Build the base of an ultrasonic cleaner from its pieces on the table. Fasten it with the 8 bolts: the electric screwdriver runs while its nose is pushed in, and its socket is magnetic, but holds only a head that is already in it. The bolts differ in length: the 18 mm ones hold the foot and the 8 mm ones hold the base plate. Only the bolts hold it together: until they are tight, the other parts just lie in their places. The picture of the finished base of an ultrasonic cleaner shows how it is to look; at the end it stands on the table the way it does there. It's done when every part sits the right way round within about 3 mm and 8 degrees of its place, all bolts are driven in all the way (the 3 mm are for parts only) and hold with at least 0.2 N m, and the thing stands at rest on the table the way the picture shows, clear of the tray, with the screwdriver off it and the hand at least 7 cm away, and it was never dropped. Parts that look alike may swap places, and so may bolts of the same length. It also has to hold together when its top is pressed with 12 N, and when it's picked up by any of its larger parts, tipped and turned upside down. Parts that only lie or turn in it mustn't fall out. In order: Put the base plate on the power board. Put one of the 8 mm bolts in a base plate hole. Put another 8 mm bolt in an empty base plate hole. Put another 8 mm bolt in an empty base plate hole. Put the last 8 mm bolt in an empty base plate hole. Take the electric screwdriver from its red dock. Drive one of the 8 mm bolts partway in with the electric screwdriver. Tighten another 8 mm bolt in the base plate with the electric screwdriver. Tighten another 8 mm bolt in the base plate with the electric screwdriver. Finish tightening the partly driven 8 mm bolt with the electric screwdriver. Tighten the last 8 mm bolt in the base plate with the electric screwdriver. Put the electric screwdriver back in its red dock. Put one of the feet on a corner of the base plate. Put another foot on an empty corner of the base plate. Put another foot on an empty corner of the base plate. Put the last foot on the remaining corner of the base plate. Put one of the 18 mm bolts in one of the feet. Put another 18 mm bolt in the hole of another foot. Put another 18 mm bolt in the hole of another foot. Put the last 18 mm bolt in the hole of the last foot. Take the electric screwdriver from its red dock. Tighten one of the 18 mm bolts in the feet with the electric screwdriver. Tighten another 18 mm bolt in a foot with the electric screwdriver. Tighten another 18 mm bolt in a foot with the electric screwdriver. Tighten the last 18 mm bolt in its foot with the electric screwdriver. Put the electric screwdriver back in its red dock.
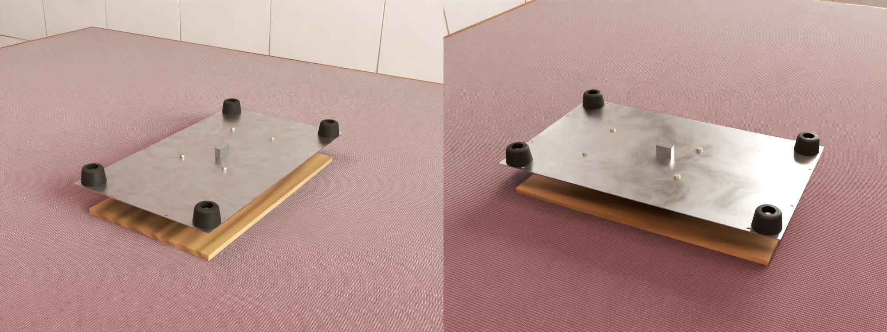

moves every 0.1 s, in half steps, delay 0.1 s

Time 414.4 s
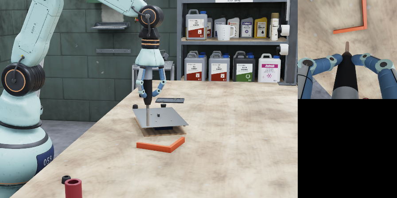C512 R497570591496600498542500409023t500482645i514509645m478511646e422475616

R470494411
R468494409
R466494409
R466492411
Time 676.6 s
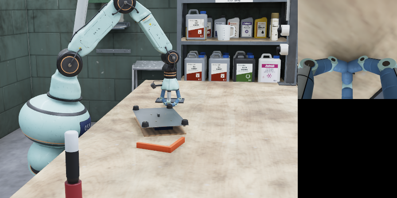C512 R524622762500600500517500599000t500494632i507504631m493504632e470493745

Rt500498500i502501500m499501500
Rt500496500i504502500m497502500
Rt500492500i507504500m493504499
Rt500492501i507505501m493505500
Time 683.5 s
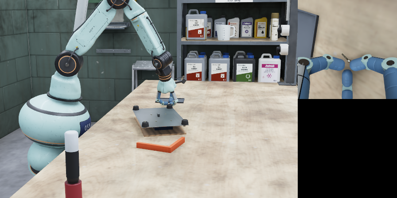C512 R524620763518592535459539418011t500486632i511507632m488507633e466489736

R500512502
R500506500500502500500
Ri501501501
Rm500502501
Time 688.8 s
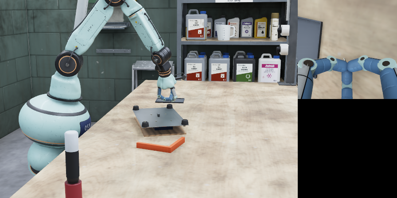C512 R524613761518593532457537418000t500492633i507504632m493503632e461485736

R498476456482498509500
R499470444476498511500i498499499
R499464436471498513500i499499499m501499499
R499462428469498515500t500502499m501499500
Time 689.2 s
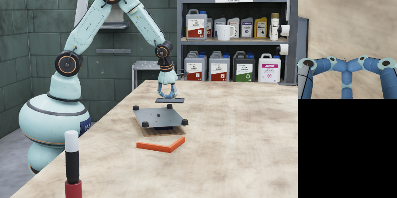C512 R524607749510598517456520412000t500492632i507503632m493503632e457483735

R499462426469498515500
R499466426469498515500m501500500
R497470428469500515500i499500500
R497480430469498517500t500501499i498500499m502500499
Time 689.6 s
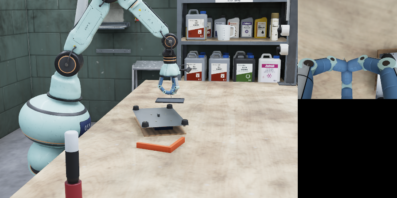C512 R523599733499600495456495410000t500492633i508503632m493503632e456482734

R497494428469498517500
R497508434471498515500
R497518442473498513500
R498520456480498511500
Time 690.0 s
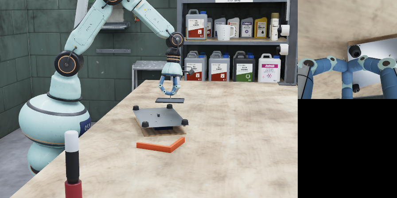C512 R522599717488596474459471414000t500492633i507504632m493504632e461486733

R497518470486498507500
R499512484
hold
R500500500
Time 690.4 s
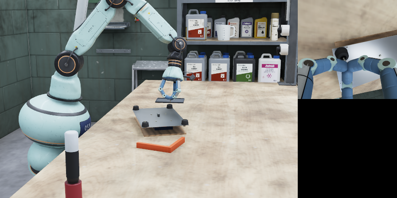C512 R522602713486594468461465415000t500492633i507504632m493504632e464488733

hold
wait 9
R500504500
R498508500
R498510500
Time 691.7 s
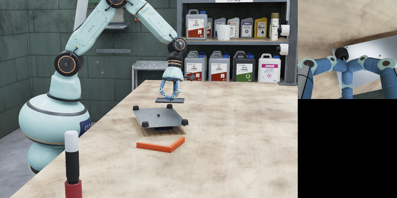C512 R522603713486594468461465415000t500492633i507504632m493504632e464488733

R498508498
R498506498
hold
hold
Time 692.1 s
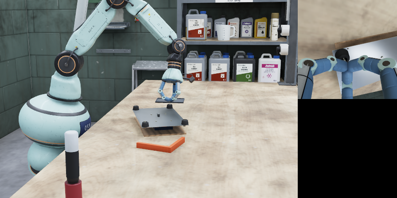C512 R521604713486594468461465415000t500492633i507504632m493504632e465488733

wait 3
R500502500
R498504500
R496504500
R498502500
hold
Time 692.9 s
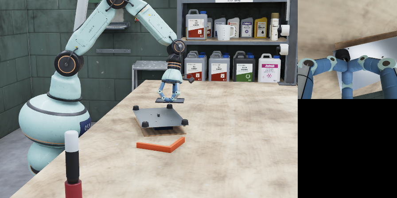C512 R521605713486594468461465415000t500492633i507504632m493504632e465488733

hold
hold
hold
R500502500
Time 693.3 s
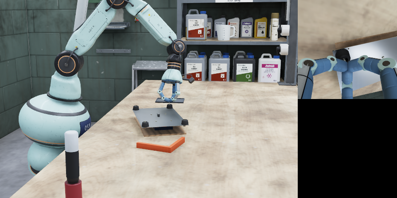C512 R521605713486594468461465415000t500492633i507504632m493504632e465488733

R500506500
hold
hold
hold
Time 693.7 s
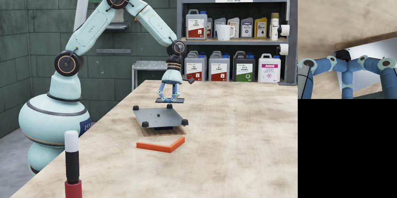C512 R521606713486594468461465415000t500492633i507504632m493504632e465489733

hold
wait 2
Ri499500500m501500500
Rt500499500i501500500m499500500
Rt500497500i502501500m498501500
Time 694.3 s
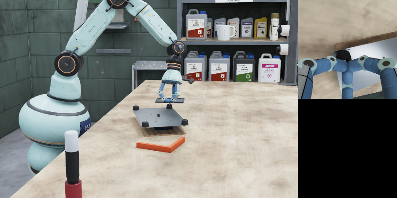C512 R521605713486594468461465415000t500492633i507504632m493504632e465489733

Rt500495500i504502500m496502500
Rt500495500i504503500m495503500
hold
hold
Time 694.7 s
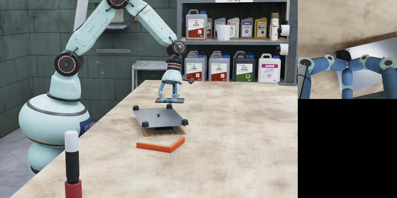C512 R521605713486594468461465415009t500487633i511506632m489506632e465489733

Ri501501501
hold
hold
hold
